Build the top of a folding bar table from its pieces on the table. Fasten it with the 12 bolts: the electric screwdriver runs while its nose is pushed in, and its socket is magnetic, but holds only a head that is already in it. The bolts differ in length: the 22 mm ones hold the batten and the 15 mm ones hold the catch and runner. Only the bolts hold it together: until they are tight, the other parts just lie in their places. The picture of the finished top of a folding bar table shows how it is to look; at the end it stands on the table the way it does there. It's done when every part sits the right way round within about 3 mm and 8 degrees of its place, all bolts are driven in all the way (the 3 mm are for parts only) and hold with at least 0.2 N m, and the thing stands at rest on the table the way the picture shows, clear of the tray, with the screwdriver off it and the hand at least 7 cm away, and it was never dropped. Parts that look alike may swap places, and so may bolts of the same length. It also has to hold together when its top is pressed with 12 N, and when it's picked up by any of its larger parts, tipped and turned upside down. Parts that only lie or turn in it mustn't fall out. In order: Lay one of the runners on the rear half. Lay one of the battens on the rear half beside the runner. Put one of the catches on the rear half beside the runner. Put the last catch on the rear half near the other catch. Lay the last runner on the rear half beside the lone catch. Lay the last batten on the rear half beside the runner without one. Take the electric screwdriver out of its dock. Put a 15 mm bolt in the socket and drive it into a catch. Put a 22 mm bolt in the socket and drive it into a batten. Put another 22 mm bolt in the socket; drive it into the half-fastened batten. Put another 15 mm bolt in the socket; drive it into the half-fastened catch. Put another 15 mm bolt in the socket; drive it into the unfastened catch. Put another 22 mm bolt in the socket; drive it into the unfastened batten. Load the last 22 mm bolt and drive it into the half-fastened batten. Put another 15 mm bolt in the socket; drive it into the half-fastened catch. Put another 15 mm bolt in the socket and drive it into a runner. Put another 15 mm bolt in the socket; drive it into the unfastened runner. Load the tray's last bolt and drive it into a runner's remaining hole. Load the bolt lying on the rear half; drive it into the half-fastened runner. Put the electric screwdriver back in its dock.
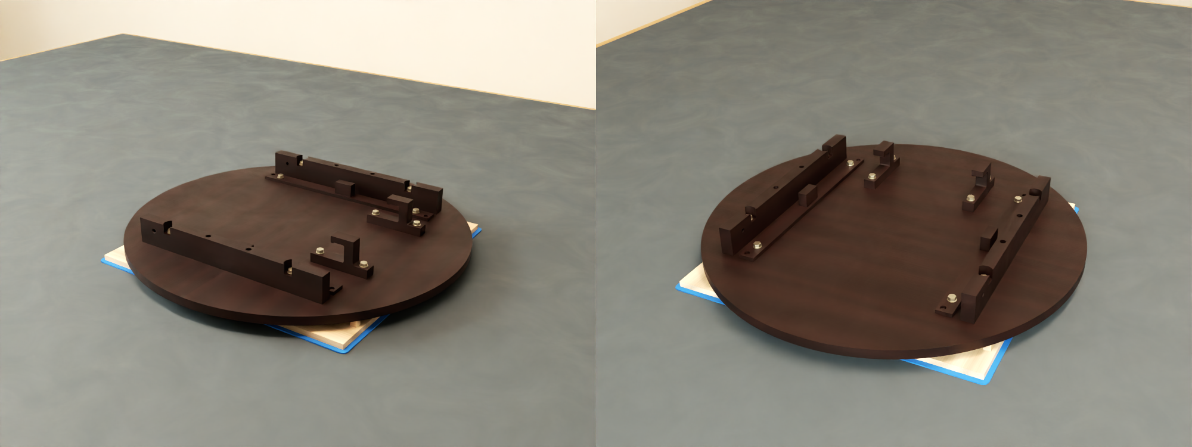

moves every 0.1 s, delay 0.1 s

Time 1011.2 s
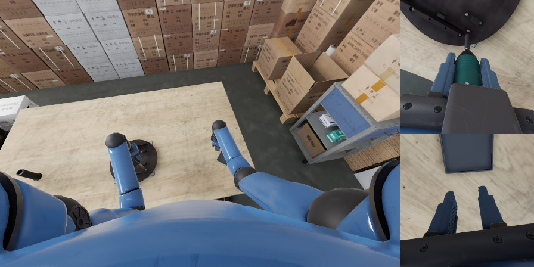C560 R530726355508600496464499407034e543642284 L411700324500600500586500551036e443650251

R507505504502474507500
R506505503501478505500
R504504503501484504500
R503502502500489503500
R501501501500494501500
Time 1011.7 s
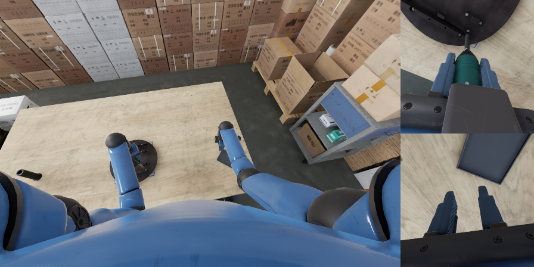C560 R533728358498600500505500400034e546643283 L411700324500600500586500551036e442650251

hold
hold
hold
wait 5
B500501500
B500506501
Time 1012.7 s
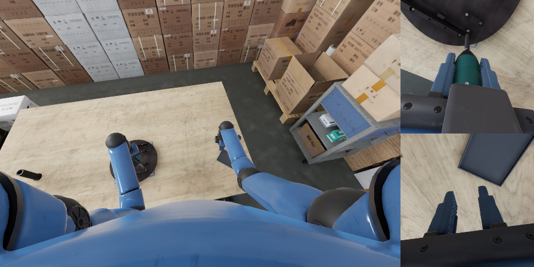C560 R533728358498600500508500400034e547643284 L411700324500600500586500551036e443650251

B500512503
R499499499 B501519504
B501526505
B501532506
B500537508
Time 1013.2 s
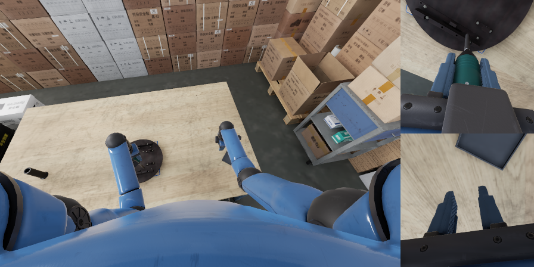C560 R533728358498600500508500400034e546643283 L411700323500600500586500551036e442650251

B501541509
B501546510
B501550510
B500553511
B501556512
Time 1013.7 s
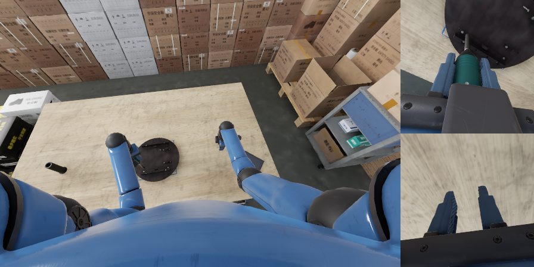C560 R533728358498600500508500400034e546643283 L411700323500600500586500551036e442650251

B501558512
B501560512
L500499500 B501560513
B501560513
B501559512
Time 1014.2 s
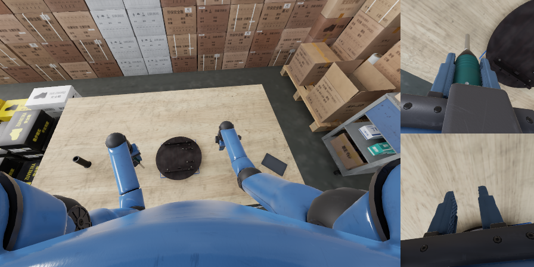C560 R533728358498600500508500400034e550643283 L411700324500600500586500551036e446650251

B501557512
B501555512
B501552511
B501549510
B501544509
